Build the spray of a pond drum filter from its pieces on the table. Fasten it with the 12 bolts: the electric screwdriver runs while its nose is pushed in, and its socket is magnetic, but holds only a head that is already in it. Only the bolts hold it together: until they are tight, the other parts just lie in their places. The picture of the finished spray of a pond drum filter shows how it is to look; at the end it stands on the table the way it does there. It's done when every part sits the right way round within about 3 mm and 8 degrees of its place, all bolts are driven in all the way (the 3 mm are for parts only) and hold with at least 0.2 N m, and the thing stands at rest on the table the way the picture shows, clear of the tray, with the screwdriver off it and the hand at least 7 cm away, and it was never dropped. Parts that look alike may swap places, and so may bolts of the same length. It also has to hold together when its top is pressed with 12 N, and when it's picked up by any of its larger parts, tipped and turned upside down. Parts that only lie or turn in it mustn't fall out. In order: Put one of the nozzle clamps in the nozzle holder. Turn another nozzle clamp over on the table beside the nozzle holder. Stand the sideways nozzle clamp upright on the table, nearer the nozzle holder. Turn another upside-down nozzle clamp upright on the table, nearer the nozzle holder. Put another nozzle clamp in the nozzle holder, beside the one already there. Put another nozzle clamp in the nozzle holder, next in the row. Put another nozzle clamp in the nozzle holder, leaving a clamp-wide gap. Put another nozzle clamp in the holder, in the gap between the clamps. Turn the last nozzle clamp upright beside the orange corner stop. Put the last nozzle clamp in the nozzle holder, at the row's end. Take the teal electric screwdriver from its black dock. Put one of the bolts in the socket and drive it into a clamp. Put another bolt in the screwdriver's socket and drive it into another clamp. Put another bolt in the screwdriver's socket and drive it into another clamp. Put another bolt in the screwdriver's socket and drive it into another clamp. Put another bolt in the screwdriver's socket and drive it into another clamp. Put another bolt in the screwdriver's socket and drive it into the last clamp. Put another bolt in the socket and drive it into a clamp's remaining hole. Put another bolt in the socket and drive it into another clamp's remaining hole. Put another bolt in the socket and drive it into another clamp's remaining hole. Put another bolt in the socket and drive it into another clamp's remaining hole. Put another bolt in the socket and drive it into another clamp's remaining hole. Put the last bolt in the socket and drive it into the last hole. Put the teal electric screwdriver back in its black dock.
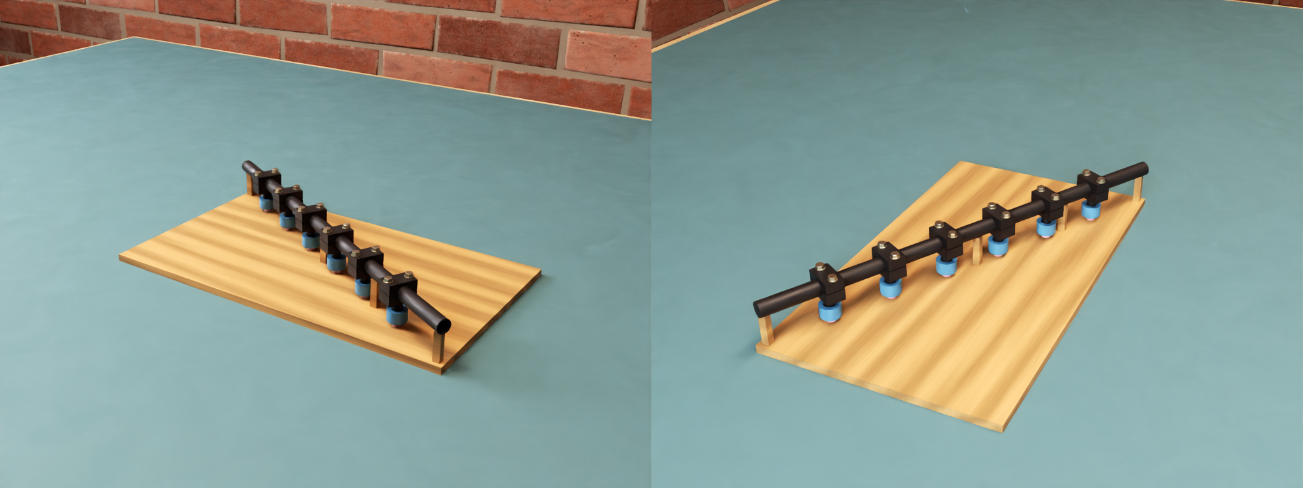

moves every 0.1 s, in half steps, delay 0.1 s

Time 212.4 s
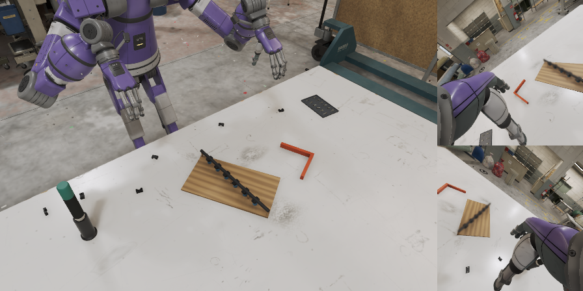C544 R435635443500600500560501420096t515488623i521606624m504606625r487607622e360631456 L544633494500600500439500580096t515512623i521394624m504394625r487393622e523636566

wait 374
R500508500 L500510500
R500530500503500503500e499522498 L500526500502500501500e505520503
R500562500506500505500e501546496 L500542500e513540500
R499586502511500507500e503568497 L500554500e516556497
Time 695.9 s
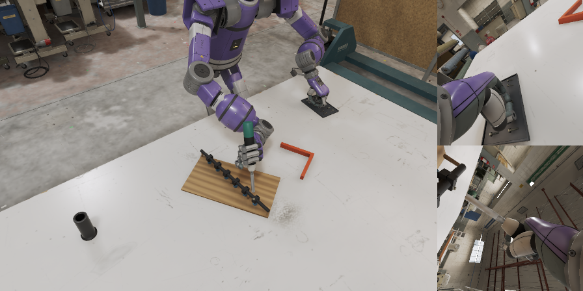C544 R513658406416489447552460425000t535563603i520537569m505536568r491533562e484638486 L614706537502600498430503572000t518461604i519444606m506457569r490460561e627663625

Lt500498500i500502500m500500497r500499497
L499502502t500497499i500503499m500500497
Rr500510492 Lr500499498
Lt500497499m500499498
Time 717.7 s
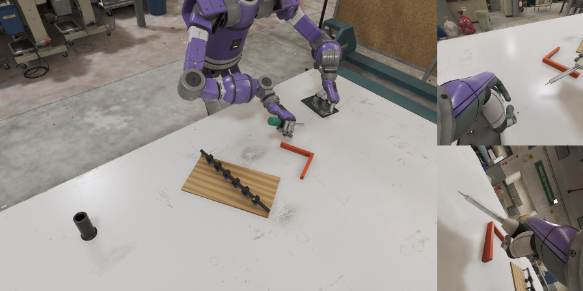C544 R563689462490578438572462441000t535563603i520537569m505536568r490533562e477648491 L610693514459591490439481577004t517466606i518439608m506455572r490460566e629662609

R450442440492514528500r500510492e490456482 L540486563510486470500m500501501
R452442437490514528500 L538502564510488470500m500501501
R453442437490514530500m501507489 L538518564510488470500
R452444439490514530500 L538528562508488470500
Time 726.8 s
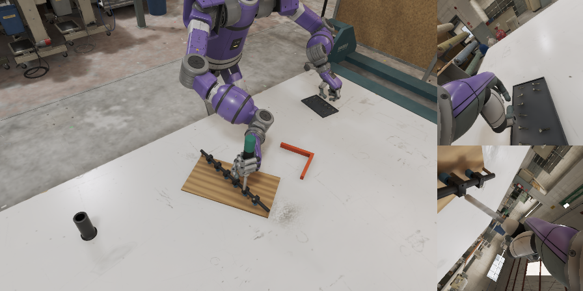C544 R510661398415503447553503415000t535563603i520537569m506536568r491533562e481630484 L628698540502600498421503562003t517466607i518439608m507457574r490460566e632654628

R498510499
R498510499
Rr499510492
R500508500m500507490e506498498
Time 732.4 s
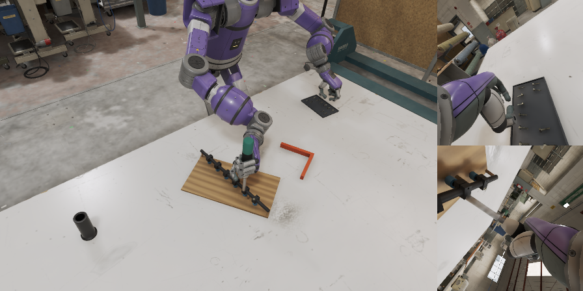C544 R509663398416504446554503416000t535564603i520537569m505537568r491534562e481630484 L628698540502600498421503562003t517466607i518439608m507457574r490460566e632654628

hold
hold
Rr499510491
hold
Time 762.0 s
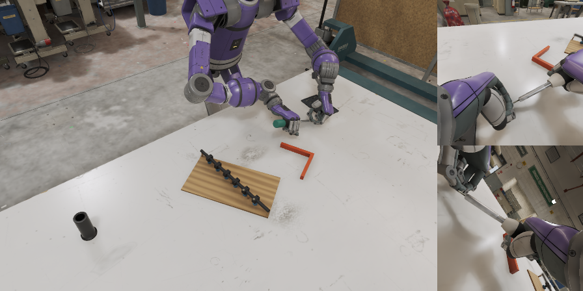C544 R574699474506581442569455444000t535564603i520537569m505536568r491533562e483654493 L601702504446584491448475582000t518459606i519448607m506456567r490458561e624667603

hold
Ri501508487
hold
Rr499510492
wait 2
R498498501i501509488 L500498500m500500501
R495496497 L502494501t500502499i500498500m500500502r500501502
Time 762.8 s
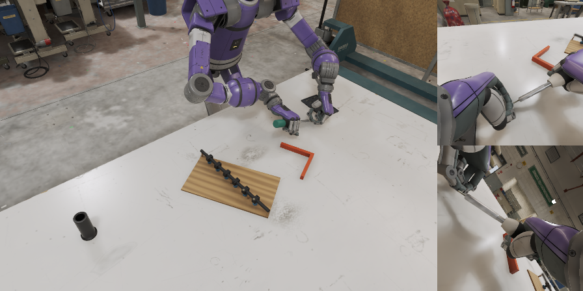C544 R574699474506581442569455444000t535564603i520537568m505536568r491533562e483654493 L601702504446584491448475582000t518459606i519448607m506456567r490458561e624667603

R486490490501500502500 L507490504t499505500i499494501m500500505r500501504
R475480479500502506500 L514486506499504496500t499507501i499492501m500500505r500501505
R465470467497506511500 L517484509499508490500m500500504
R458458458493510517500 L519488513497512484500m500500502
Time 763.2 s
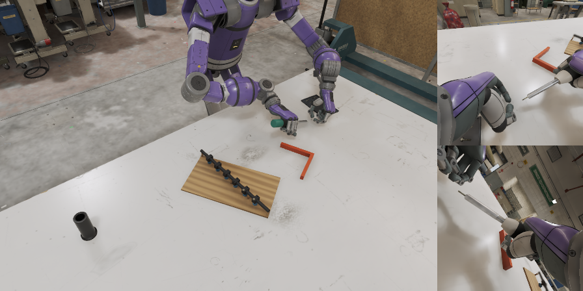C544 R570696471503581441570456443000t535564603i520537568m505536568r491533562e481652493 L603700505448585491449477583001t517464606i518441608m506457573r490460565e625666604

R450450453492512523500e481458481 L520492517496518480500
R446444447492512528500 L520496519497520478500
R445442444490514528500 L521498521497522476500
R446442446490514528500 L525500526498522473500
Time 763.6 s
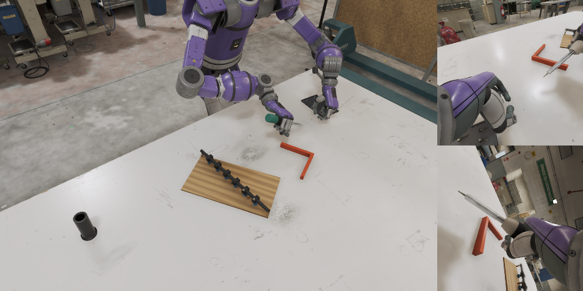C544 R559686461485576437572465440000t535564603i520537568m505536568r491533562e476645489 L608698509460591495457486589003t517466607i518439608m506457574r490460566e628663607

R446442446490514530500r498510492e487456485 L531500534498524473500
R443442444490514530500 L541500544496524474500
R443444444490514530500 L547500552496524474500
R444448446490514528500r499510492e487464491 L554500559496522474500
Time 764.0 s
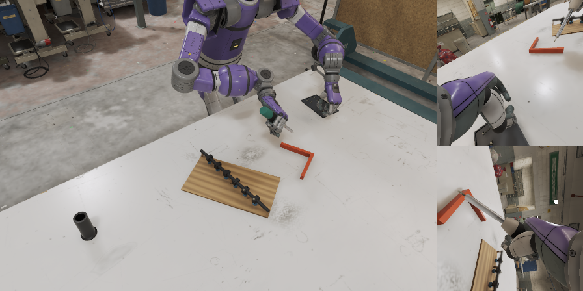C544 R546673449463565434572475435000t535564603i520537568m505536568r490533562e473636486 L616699517478598498471495596003t517466607i518439608m506457574r490460566e632658614

R443452442490516528500 L558500560496522474500
R440460441490516530500 L554500554497520478500
R439466439490516530500 L546500547499516482500
R438472440489514531500e489478499 L531500534498512488500
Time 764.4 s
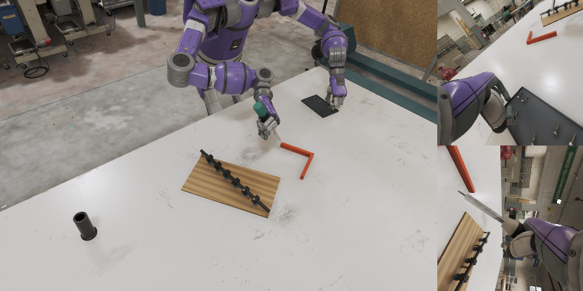C544 R533663436443550435569486429000t535564603i520537568m505536568r490533562e469630485 L628699529496600498486502599003t517466607i518439608m506457574r490460566e636649627

R436476436489514533500 L519500521500508492500
R436478436489516533500
R436480436489516531500r500510492 L501502502
R434480435489514531500e496486499
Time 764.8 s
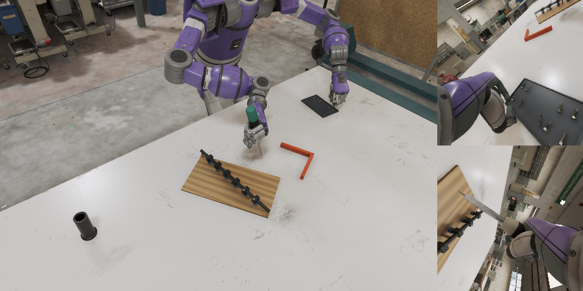C544 R518658423426528439563496422000t535564603i520537568m505536568r490533562e468626485 L632699532500600497490503600003t517466607i518439608m506457574r490460566e637644632

R438482440490514528500
R444486446489512526500
R457498457492508521500
R473508473496506514500i502509489
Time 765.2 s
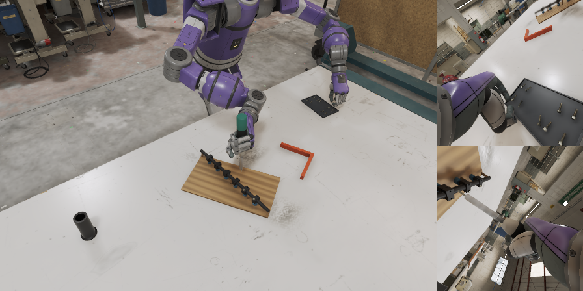C544 R505654411416507445555502416000t535564603i520537568m505536568r491533562e467624485 L632699532500600497490503599003t517466607i518439608m506457574r490460566e637644632

R485514486498504507500r499510492
R496514495
R500510500
hold
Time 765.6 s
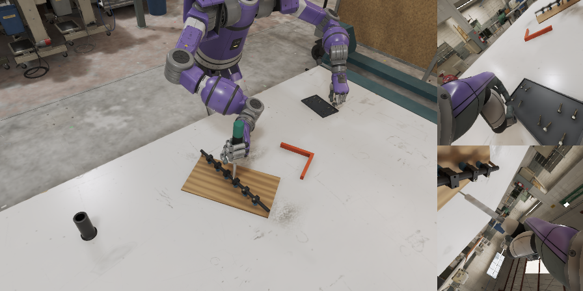C544 R502656408415502448552503415000t535564603i520537569m505536568r491533562e468626485 L632699532500600497490503599003t517466607i518439608m506457574r490460566e637644632

R501500502501498498500
hold
hold
Ri501509488
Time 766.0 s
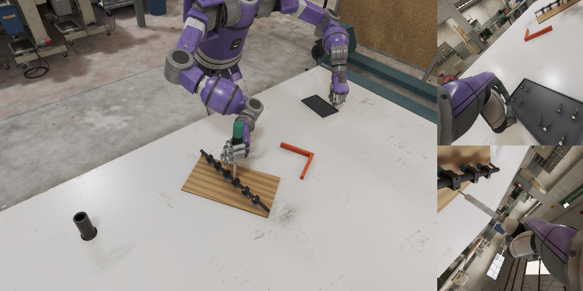C544 R502657408415502447553503415000t535564603i520537569m505536568r491533562e468626485 L632699532500600497490503599003t517466607i518439608m506457574r490460566e637644632

hold
hold
hold
hold
hold
Rr498510492
hold
hold
Rm500507491
Rr499510492
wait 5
Rr500510492
hold
hold
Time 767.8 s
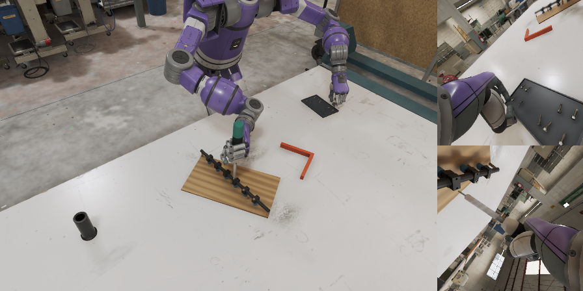C544 R502657408415502447553503415000t535564603i520537569m505536568r491533562e468626485 L632699532500600497490503599003t517466607i518439608m506457574r490460566e637644632

R501498496m500507490
R501498491
R502502493r499510492
R501506498
R500508500499500498500
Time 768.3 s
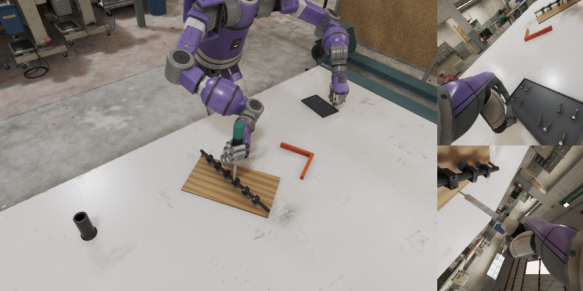C544 R502657407415502447553503415000t535564603i520537569m505536568r491533562e469627485 L632699532500600497490503599003t517466607i518439608m506457574r490460566e637644632

R500506500i501509488
R500506500
R500504500
R500502500
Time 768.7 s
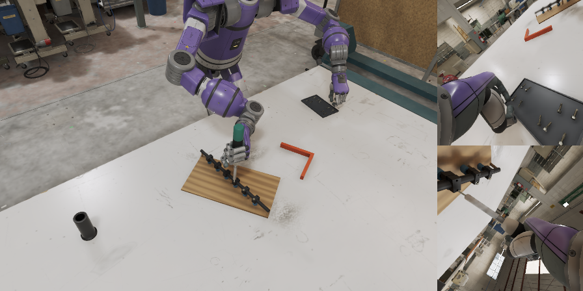C544 R502659407415502447553503415000t535564603i520537569m505536568r491533562e469628485 L632699532500600497490503599003t517466607i518439608m506457574r490460566e637644632

R501502502
hold
R500502500
hold
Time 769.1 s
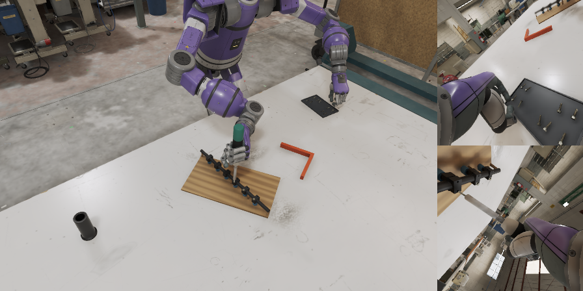C544 R502659407415502447553503415000t535564603i520537569m505536568r491533562e469628485 L632699532500600497490503599003t517466607i518439608m506457574r490460566e637644632

hold
R498500501
R496500501
Rr498510492
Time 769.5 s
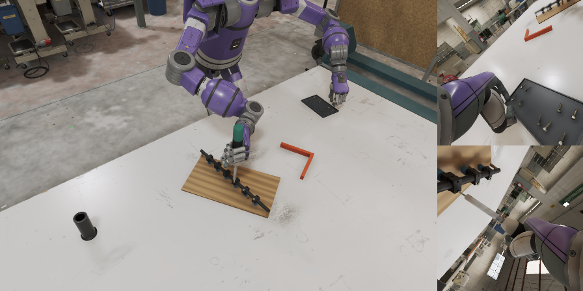C544 R502659407415503447553503415000t535564603i520537569m505536568r491533562e469628485 L632699532500600497490503599003t517466607i518439608m506457574r490460566e637644632

hold
R501500502
Rr499510492
R502500501
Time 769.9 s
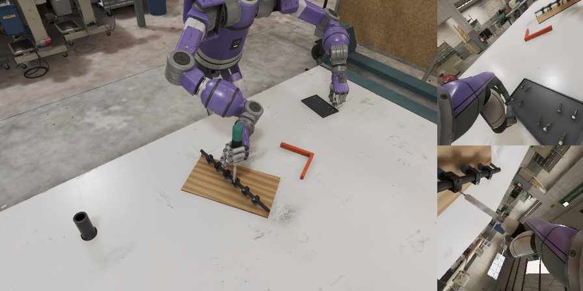C544 R502659407415503447553502415000t535564603i520537569m505536568r490533562e469628485 L632699532500600497490503599003t517466607i518439608m506457574r490460566e637644632

R504500501
R504500499
R503500497
R501502496
